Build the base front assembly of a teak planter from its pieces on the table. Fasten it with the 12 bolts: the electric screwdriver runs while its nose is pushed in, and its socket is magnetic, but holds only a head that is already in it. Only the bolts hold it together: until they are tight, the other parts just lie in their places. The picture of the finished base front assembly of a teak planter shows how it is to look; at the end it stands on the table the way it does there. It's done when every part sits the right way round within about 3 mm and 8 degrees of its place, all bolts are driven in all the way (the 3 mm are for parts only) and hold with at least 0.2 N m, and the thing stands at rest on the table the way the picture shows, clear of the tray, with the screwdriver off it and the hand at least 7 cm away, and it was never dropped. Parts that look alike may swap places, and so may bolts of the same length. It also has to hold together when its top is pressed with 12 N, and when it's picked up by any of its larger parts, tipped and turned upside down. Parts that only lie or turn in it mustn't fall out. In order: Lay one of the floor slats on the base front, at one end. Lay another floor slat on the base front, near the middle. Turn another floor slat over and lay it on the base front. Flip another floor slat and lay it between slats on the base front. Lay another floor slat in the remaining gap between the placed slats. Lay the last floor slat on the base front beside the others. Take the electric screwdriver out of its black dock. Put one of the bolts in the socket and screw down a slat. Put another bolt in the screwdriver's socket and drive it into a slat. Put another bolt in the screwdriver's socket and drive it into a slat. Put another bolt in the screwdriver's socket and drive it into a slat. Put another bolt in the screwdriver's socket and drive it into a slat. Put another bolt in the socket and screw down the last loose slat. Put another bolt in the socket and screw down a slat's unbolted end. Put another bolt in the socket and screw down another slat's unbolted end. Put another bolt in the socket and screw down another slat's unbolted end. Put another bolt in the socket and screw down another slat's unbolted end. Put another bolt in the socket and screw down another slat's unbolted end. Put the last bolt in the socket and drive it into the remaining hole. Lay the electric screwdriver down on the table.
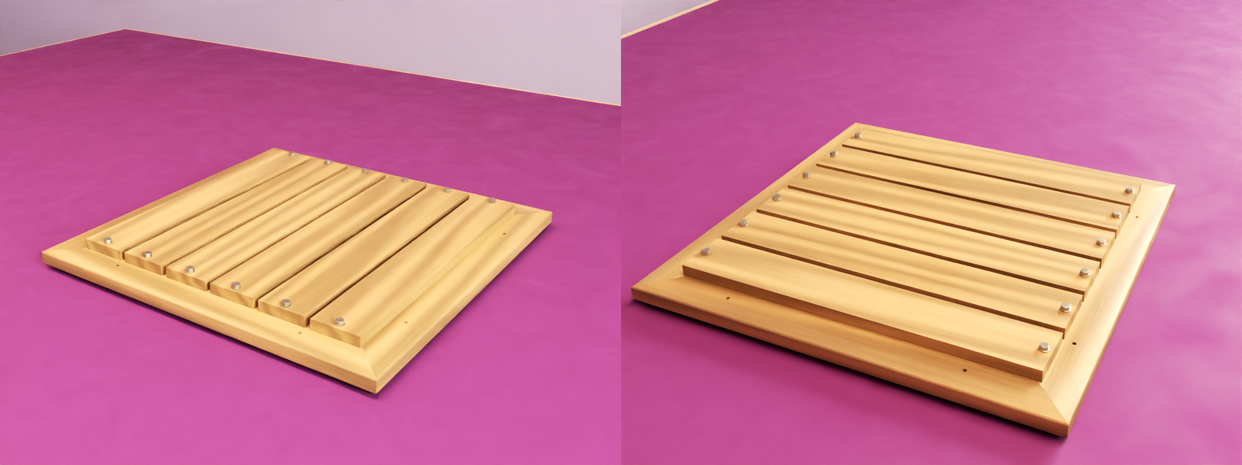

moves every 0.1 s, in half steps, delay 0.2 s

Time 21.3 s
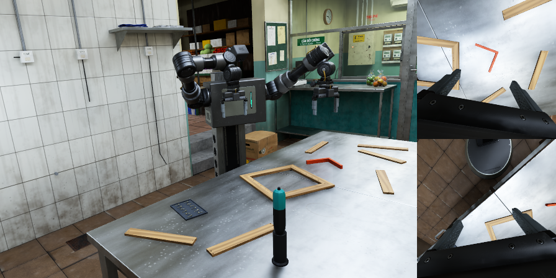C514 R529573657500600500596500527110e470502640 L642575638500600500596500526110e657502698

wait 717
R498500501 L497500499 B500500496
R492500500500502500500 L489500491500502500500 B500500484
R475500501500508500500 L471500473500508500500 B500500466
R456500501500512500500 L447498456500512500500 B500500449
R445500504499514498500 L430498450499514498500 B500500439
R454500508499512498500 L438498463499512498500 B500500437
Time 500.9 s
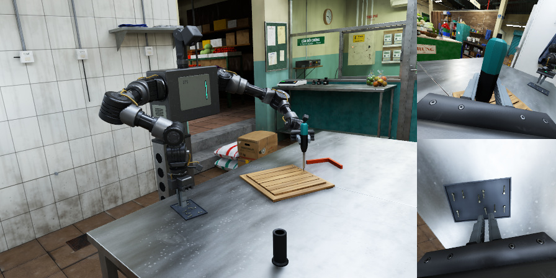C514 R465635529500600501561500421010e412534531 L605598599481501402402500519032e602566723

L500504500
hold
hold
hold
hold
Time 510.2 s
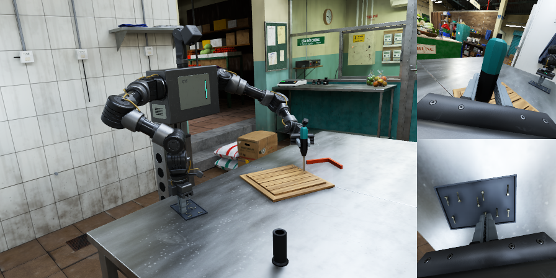C514 R465642530500600500559500419002e414538531 L604602599481500402402500519032e600570722

R517452507501502497500
R536458516504502492500
R563476527507504487500 L500512500
R587492538510506484500
R603500543511506482500
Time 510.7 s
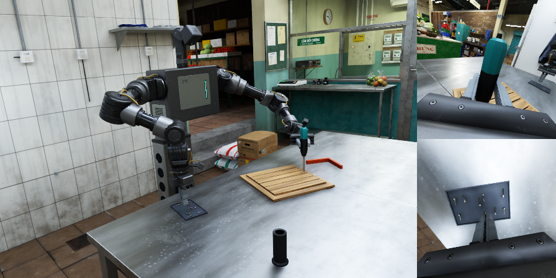C514 R468633531503600501558499418002e413533531 L604602599481500402402500519032e600570721

R609500548512506479500e552514501 L500512500
R610498550510508478500
R607496549510508478500
R607498549510508478500
R607498549512506479500
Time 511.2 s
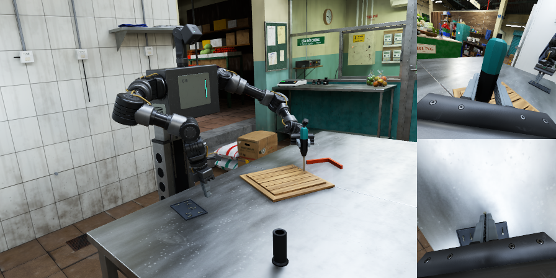C514 R496631544520597510552498415002e427538531 L605602599481500402402500519032e600569721

R607498549511506480500 L500512500
R610498550510508478500
R609498548510508478500
R607498549510508478500e555528516
R608496546510508478500
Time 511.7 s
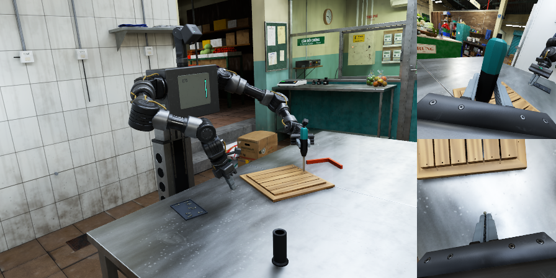C514 R523631557538591517546497411002e441545534 L604603599481500402402500519032e600569721

R608496546511506480500
R606496545511506480500
R606494547510508478500
R606494547510508478500
R606494547510508478500
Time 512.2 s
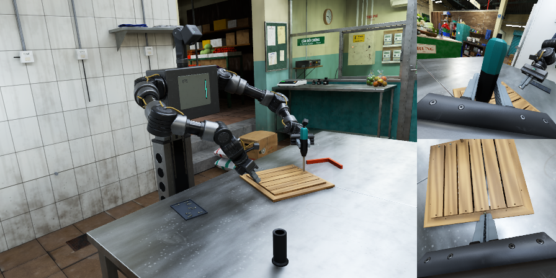C514 R550629569555580523540498409002e456553541 L605603599481500402402500519032e600570721

R606496545510508478500
R596500541509508481500
R577508533508506485500 L498512501
R553518521505504488500
R526530509
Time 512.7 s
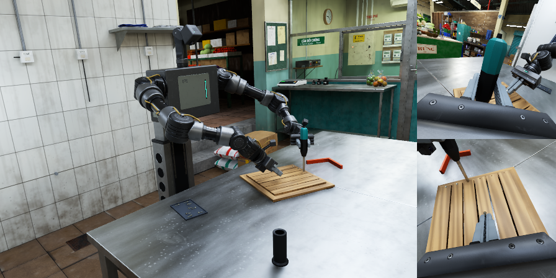C514 R576628581570567525534500406002e470562552 L605603599482500402402500518032e600570721

R509536501
R502530499
R499520498
hold
hold
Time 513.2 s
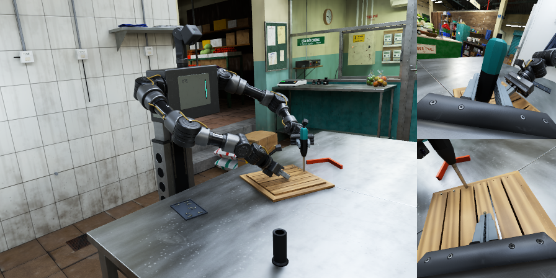C514 R582635583573564525533500406002e473567556 L604603599481500402402500519032e600570721

hold
R499508498501500502500
hold
hold
hold
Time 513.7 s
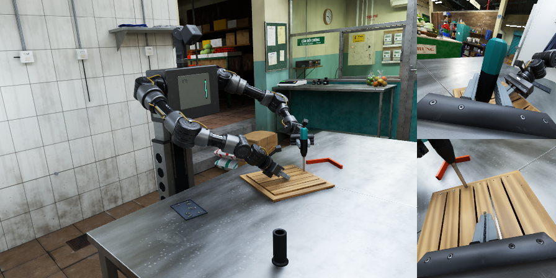C514 R582635583573564525533500406002e473568556 L604603599482500402402500518032e600570721

hold
L500510500
L500504500
L500498500
L500492500
L500488500
L500482500
R497506499 L500472500
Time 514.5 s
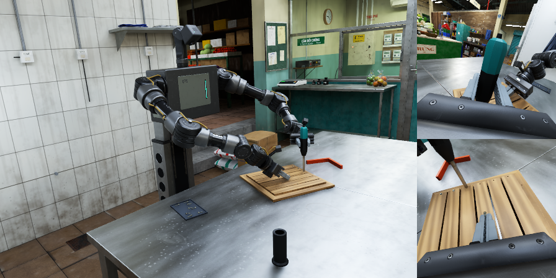C514 R582635583573563526533500406002e473568556 L604602599482500402402500518032e600569722

R497498499 L498472501
R497488499 L491468497
R497476499500500500500 L470468492
R492468502501500496500 L446466487
R483468505503500491500 L422464484
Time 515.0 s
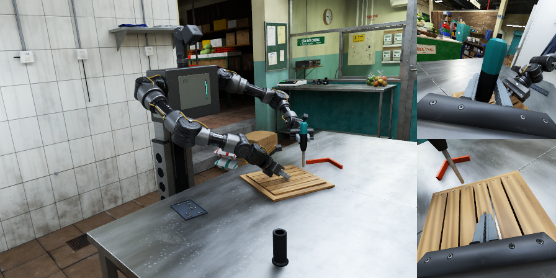C514 R582633583572564525533500406002e472566555 L602595599482501402402500518032e602565724

R471476507505500488500 L411464482
R461484508507498481500 L405464477
R451486511507498477500 L402462476500502500500
R443484513510500472500 L405462477
R438482515511500469500 L404460479e500508465
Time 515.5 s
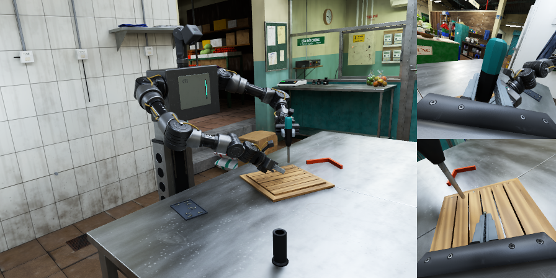C514 R574627584580553528533500406002e460569549 L581586593482501402402500518032e602566722

R434482516511500467500 L404462479
R434482516511500467500 L406464479
R438482515511500469500e424534505 L410466480
R441484514510500472500 L417468482
R450486513509500474500 L433482487
